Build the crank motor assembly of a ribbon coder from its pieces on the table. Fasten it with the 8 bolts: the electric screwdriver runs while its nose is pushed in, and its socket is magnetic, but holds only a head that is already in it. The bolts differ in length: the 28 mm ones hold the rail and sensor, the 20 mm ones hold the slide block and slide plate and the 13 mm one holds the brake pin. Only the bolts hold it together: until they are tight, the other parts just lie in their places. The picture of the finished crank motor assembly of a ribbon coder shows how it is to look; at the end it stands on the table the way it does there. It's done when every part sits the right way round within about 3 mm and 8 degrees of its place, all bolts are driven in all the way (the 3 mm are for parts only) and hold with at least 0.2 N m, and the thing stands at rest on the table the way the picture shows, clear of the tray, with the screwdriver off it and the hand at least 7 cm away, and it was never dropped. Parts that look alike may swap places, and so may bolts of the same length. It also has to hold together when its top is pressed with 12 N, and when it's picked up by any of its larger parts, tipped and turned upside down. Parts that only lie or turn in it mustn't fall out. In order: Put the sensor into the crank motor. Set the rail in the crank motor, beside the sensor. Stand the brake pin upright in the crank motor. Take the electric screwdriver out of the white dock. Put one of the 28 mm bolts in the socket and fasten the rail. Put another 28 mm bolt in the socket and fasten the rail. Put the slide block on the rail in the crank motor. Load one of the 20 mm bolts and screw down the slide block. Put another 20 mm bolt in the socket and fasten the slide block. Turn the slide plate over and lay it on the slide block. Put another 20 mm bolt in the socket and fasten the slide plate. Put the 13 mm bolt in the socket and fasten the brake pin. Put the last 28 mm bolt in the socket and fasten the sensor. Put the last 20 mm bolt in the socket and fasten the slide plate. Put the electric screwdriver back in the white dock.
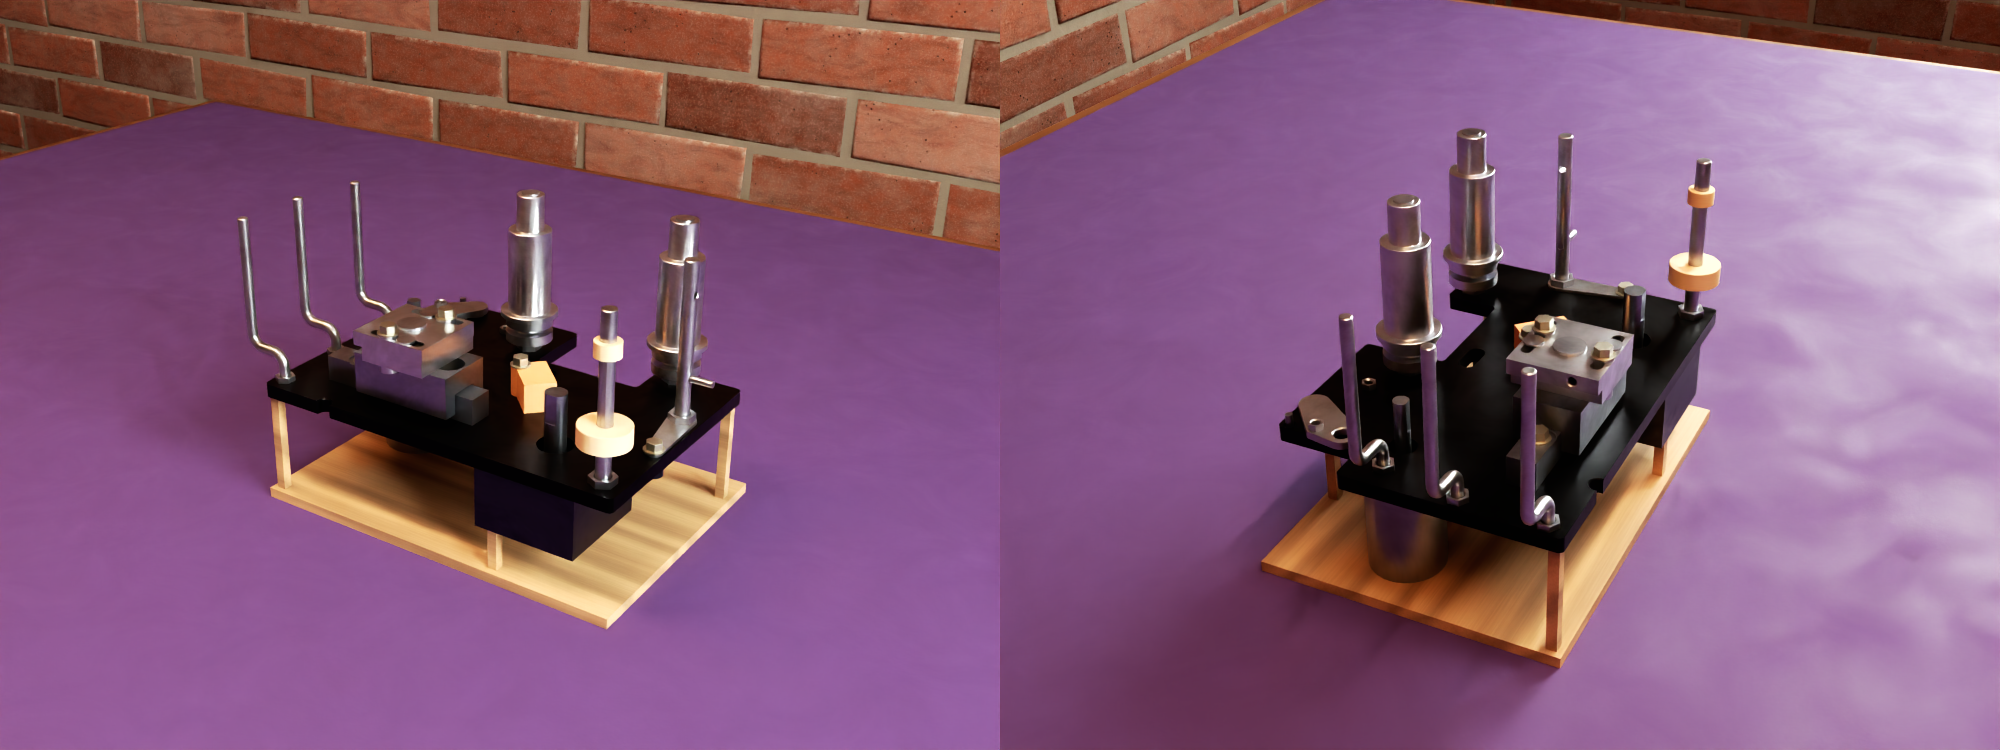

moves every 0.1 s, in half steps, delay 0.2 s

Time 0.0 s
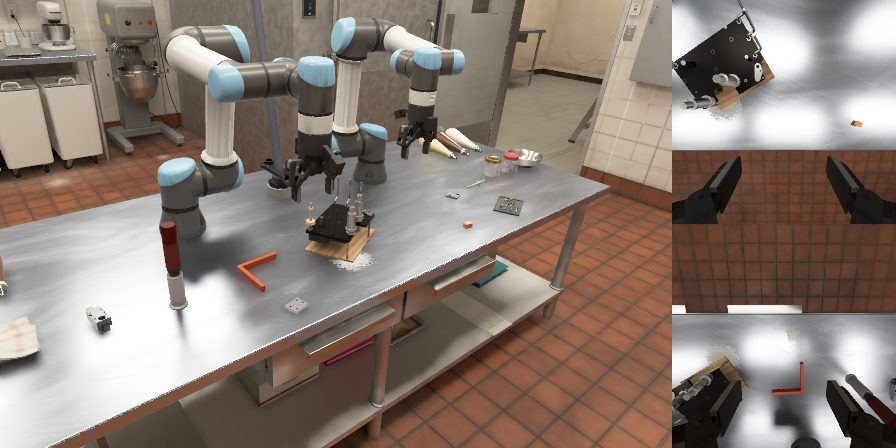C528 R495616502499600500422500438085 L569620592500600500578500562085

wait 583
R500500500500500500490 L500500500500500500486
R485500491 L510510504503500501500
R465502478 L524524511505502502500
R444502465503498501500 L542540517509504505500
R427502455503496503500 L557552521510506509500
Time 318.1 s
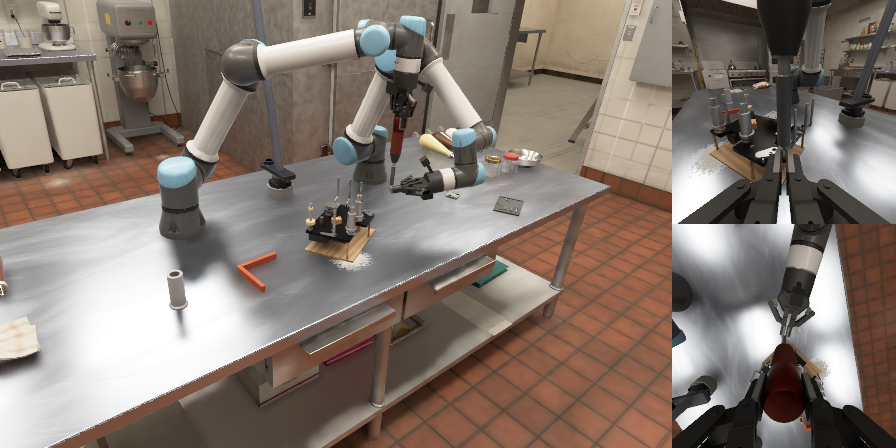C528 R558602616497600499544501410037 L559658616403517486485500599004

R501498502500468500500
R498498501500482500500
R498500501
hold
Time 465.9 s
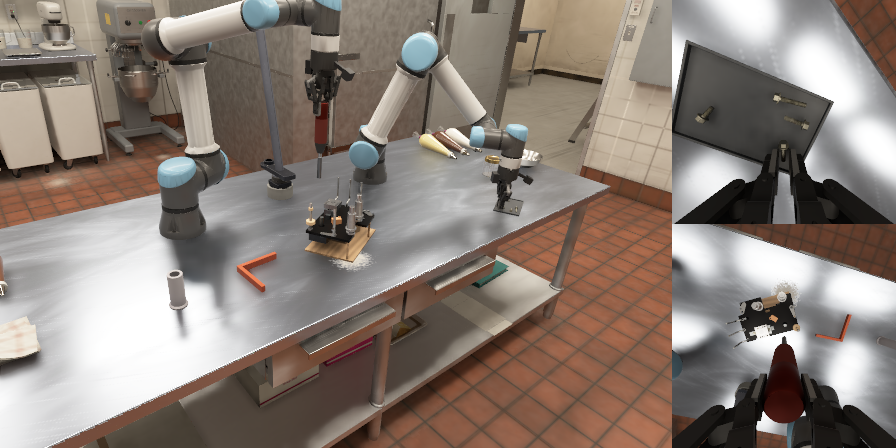C528 R497586585498600500440499420037 L669690662499600500494500400011

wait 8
L500500500500500500489
hold
hold
hold
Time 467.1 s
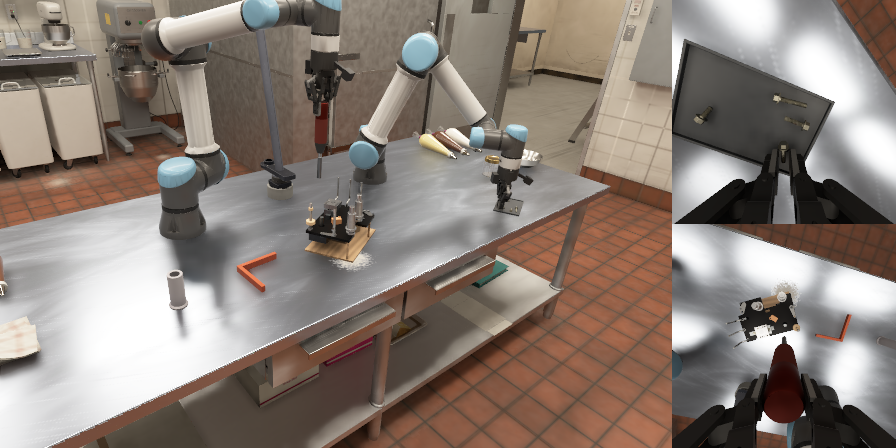C528 R497586585498600500440499420037 L669690662500600500494500400005

hold
hold
hold
hold
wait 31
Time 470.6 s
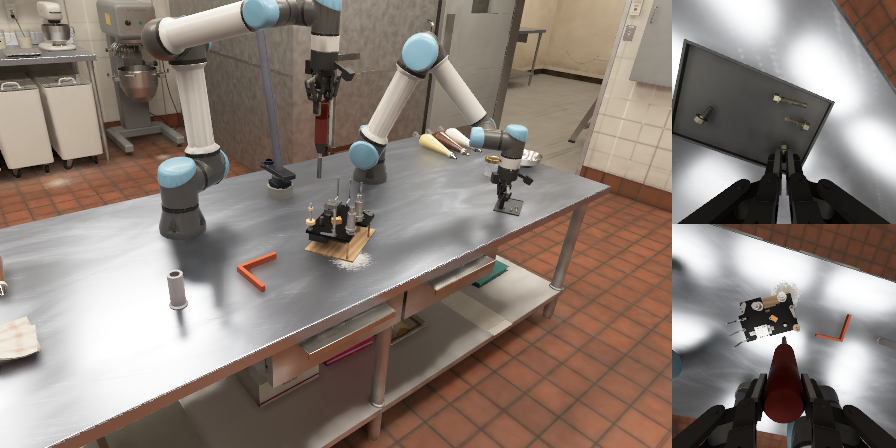C528 R497586585498600500440499420037 L669690662500600500494500400004

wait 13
R508496509 L498488501
R524496525 L496468500
R544494542 L485454495499496503500
R562492558 L473456492499486507500
R571492570 L463466490497478512500
R576494576 L455478486495472515500
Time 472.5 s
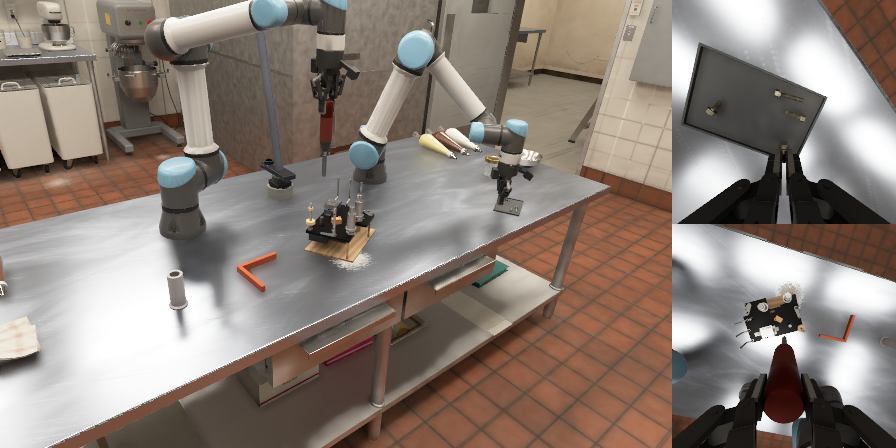C528 R504585592498600499440498420037 L667683662499600499496499400004

R579494577 L451486486495468519500
R578490576 L451488486495468519500
R574490573 L451488488497468519500
R570490568 L451486488500468520500
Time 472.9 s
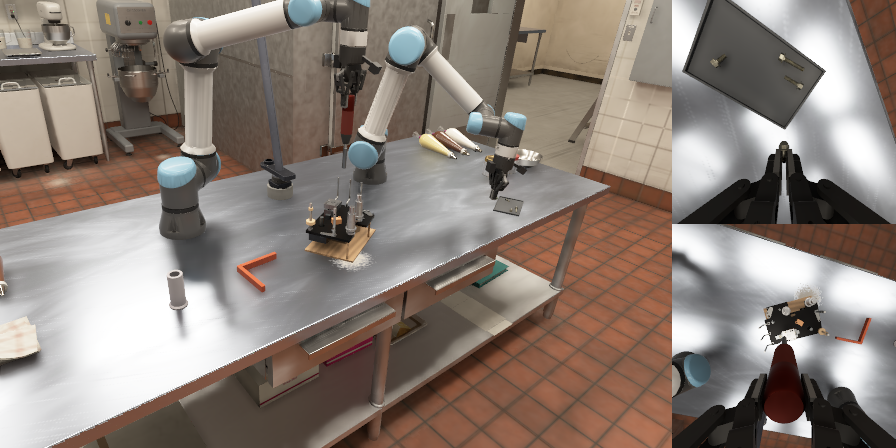C528 R521583608498600499440498420037 L657678659488599495518497402004

R561498557 L451486488500468522500
R546508541 L453486487502468521500
R528514525 L453486485502470521500
R514514512 L451488486504470520500
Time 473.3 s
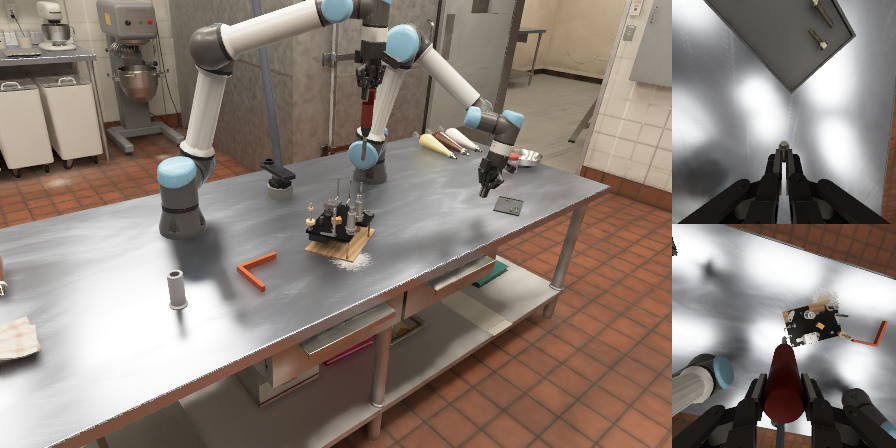C528 R535583622498600499440498420037 L647675656476597490541501409004

R505510502 L451488488505470522500
R503506501 L453488487505470522500
R501504502 L453486485507470521500
R498502501 L453488485509472520500
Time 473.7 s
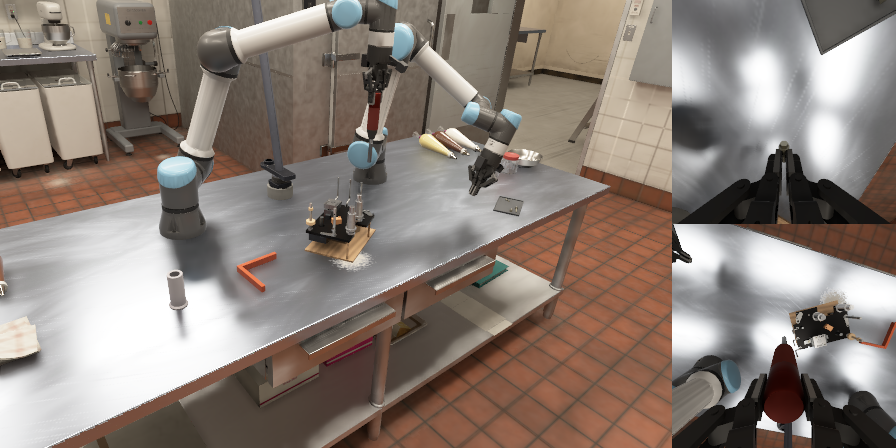C528 R538586624498600499440498420037 L636672653465593486561512421004

L453488487509472522500
R500498500 L456488488509472522500
L456488488511472521500
L455488486511472521500
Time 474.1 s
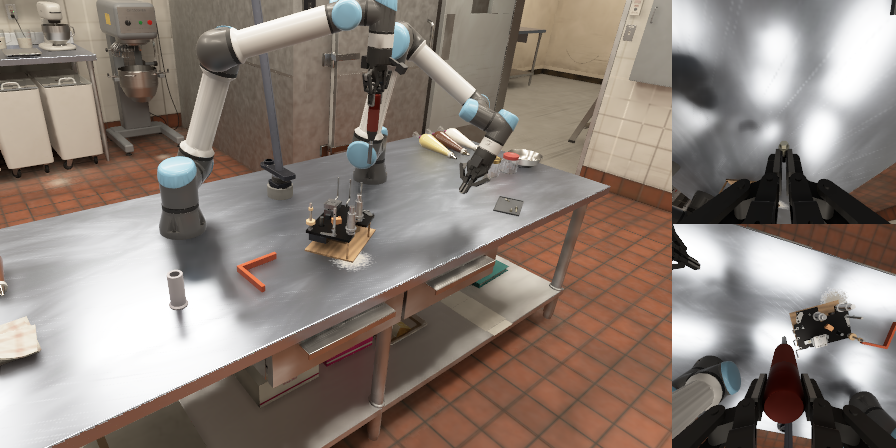C528 R538587624498600499440498420037 L626669650454587484573527438004

L458488488513472521500
L455486486514474522500
L455486486514474522500
L456488488516474522500
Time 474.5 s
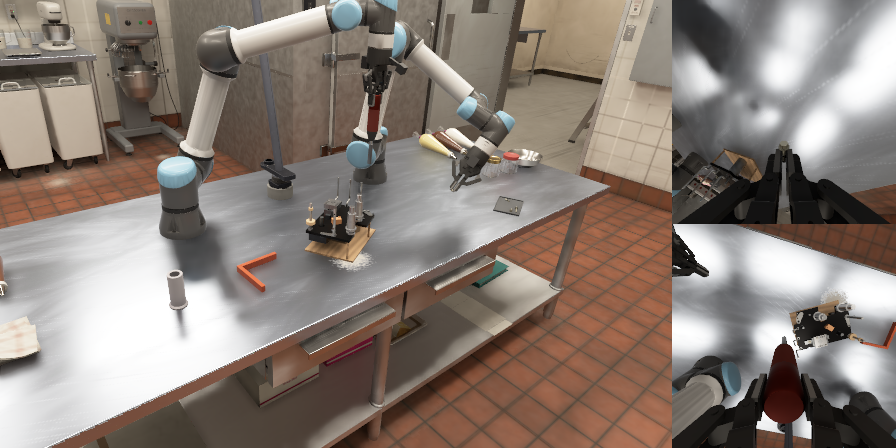C528 R538587624498600499440498420037 L616667647445581481579544458004

L457490490516476522500
L456490488516476522500
L458488488518476521500
L459488489518476521500
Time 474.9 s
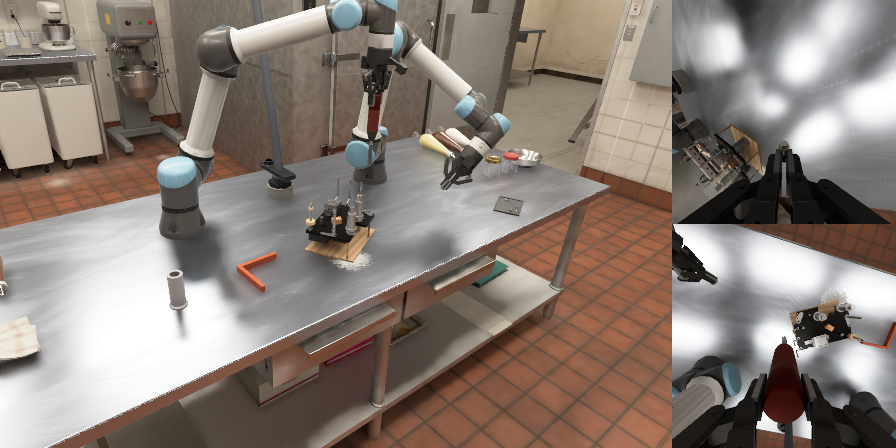C528 R538587624498600499440498420037 L607664645437575479578558476004

L459486489518476523500
L460486489520478522500
L460488487519480520500
L458488488520478522500
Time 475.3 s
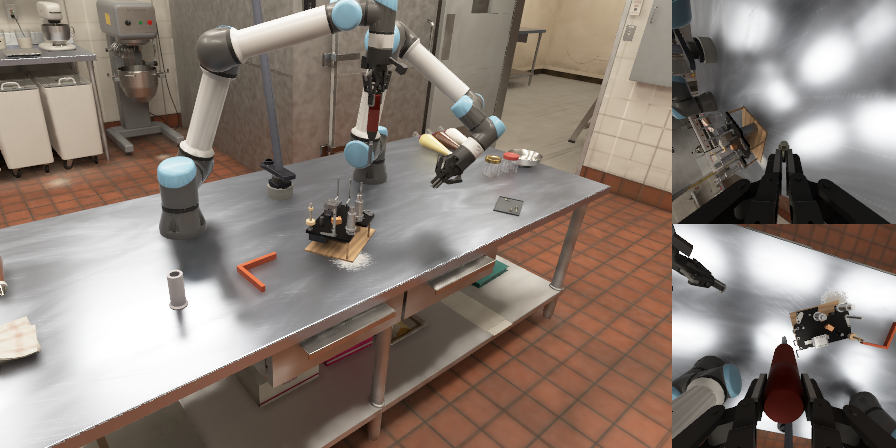C528 R538587624498600499440498420037 L597661642429567477568573503004

L458488488520478522500
L459490489520480522500
L459490489522480521500
L460488489522480521500
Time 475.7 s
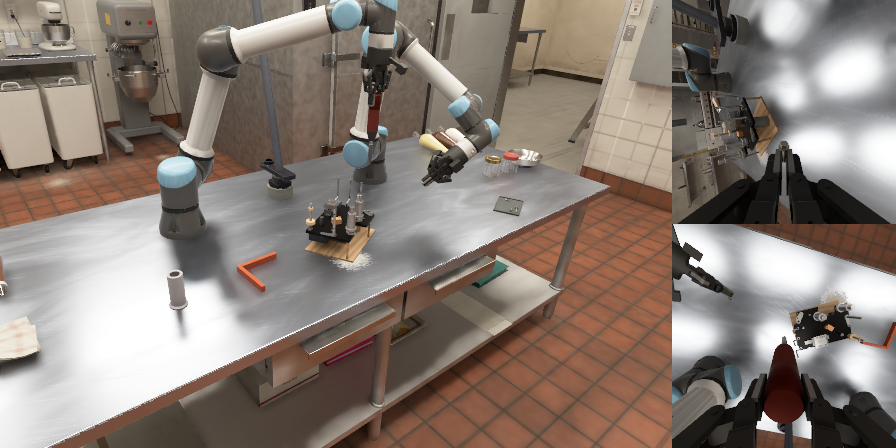C528 R538587624498600499440498420037 L587659639423559475554581525004

L459488489522482521500
L459488489522482521500
L460486489524482520500
L460486489525482522500
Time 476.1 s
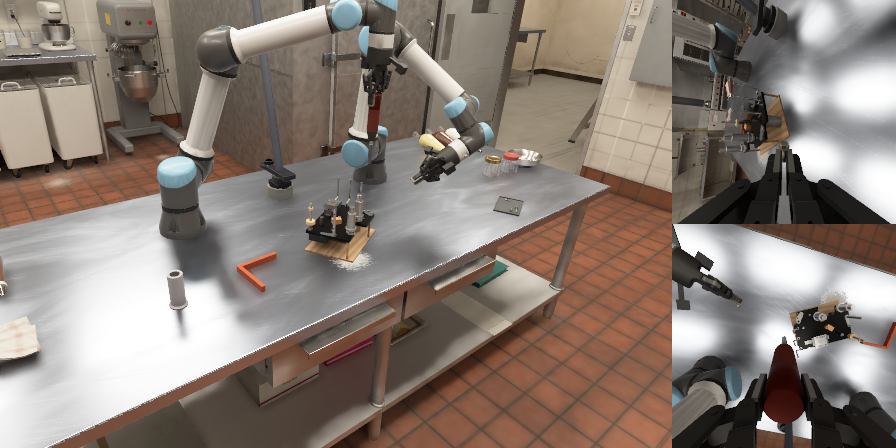C528 R538587624498600499440498420037 L578656637418551473536581546004

L460488489525484522500
L460488489525484522500
L463490490524484520500
L463490490526484520500
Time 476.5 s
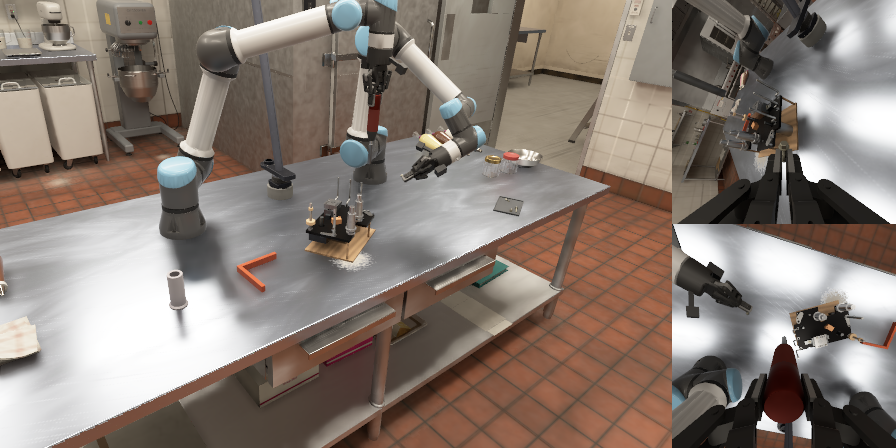C528 R538587624498600499440498420037 L569654634415543471516575564004

L463490490526484521500
L461490490526486521500
L459490491526486521500
L461488490526486520500
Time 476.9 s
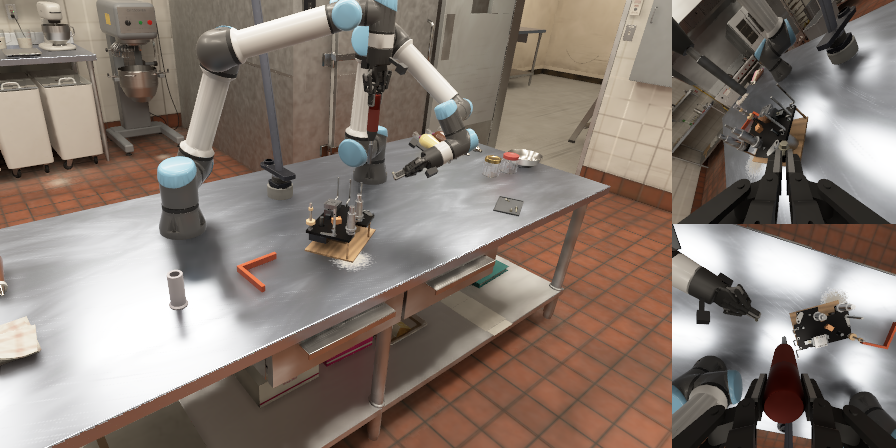C528 R538587624498600499440498420037 L561651632412536469497561579004

L463488490526486520500
L465488489526488521500
L466490491526488521500
L463490490526488521500
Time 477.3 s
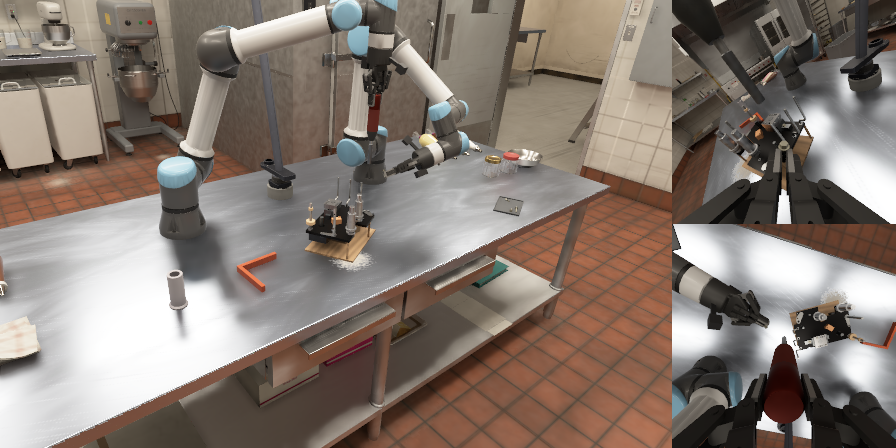C528 R538587624498600499440498420037 L553649630411530467482545588004

L462490488526488521500
L463490490526488520500
L466490493525490518500
L473492494521492515500
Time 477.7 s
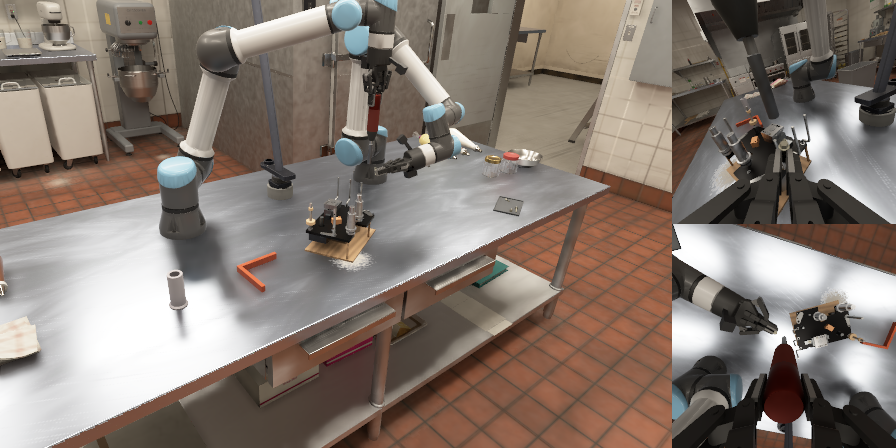C528 R538587624498600499440498420037 L544647627409522464467519593004

L481494495515494511500
L486496497510496509500
L491496499
hold
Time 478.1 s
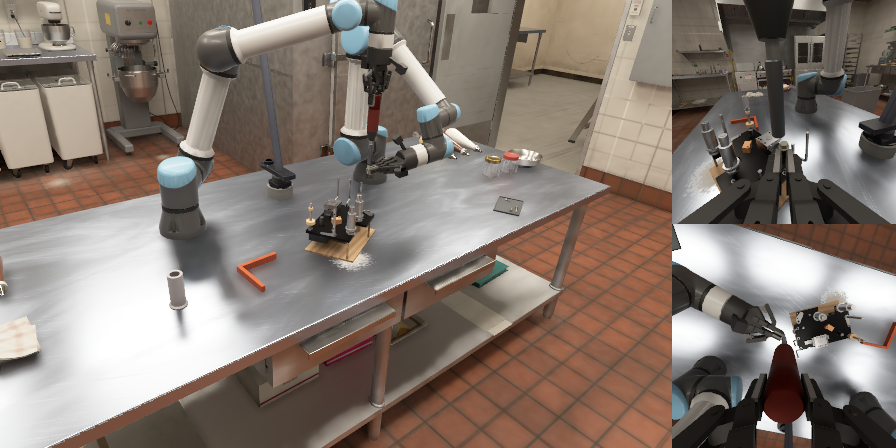C528 R538587624498600499440498420037 L539645626410518462461502592004

hold
L500500500501500502500
hold
hold
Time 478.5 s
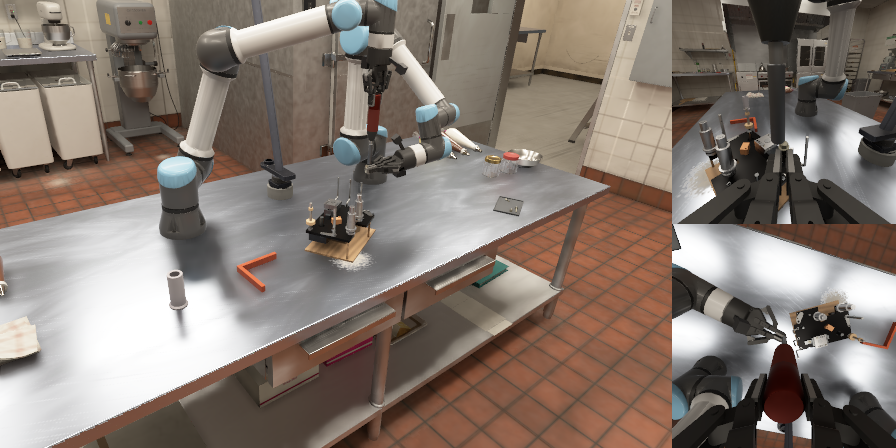C528 R538587624498600499440498420037 L538645626409517461461500592004

hold
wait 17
R494500502
R489504505
R490506507
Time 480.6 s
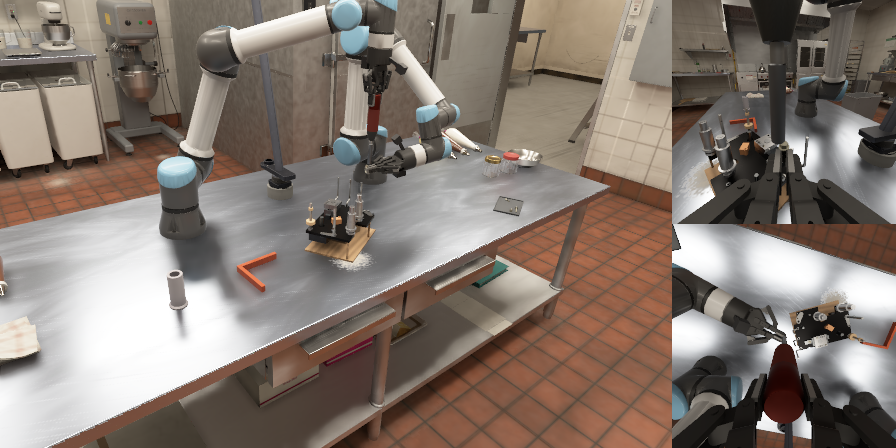C528 R538587625498600499440498420037 L538645626409517461461500592004

R494506502
R497502499
R499502498
R500500500500486500500
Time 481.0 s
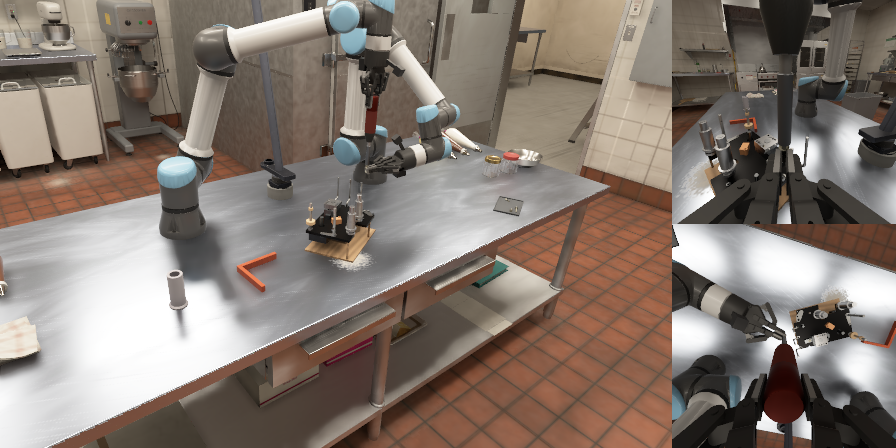C528 R536589625498600499440498420037 L538645626409517461461500592004

R500500500500470500500
R500498500500464500500
R500498500500462500500
R500496500500462500500
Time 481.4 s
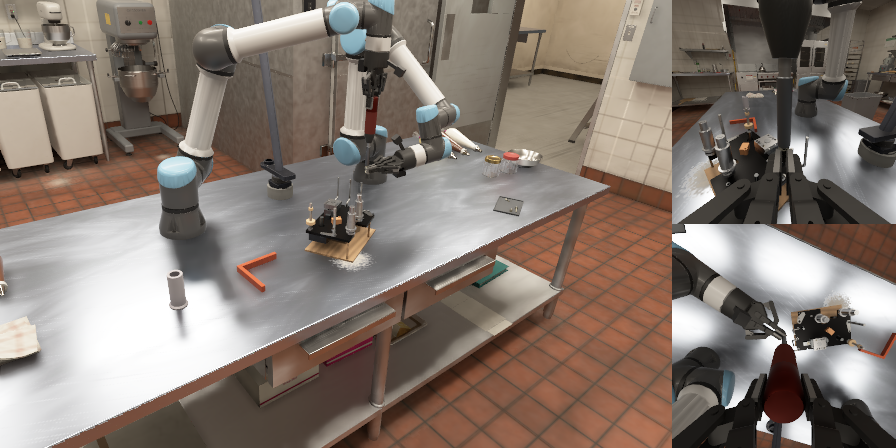C528 R536589625498600499456499410037 L538645626409517461461500592004

R500496500500462500500
R500496500500462500500
R498498501500462500500
R498498501500462500500
